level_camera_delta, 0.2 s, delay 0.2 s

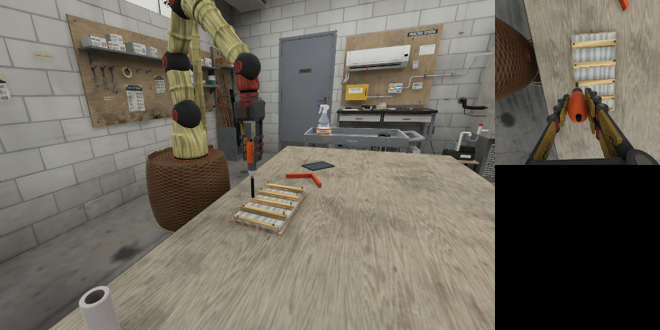R 7 192 741, 2 100 -1, 87 -2 -49, 34. Base. Camera 1141, -1 29 96, 100 3 0

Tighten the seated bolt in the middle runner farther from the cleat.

R513497493505500509490
